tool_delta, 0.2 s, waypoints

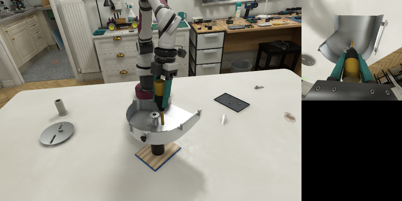R -2 367 539, -17 98 -14, 63 0 -77, 36. Camera 613, -5 56 83, 100 9 0

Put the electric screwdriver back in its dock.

R501500504500500500490
